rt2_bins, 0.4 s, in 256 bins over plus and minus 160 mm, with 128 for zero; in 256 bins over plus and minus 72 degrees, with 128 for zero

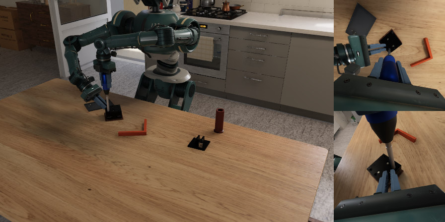R 441 -41 823, -11 78 -62, 99 15 1, 9. L 449 -9 952, 0 0 -100, 9 100 0, 35. Base. Camera 1525 1064 1551, -74 -49 -45, -55 83 0

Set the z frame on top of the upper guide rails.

0 128 129 132 128 128 128 234 127 146 150 124 128 147 255 128 128 128
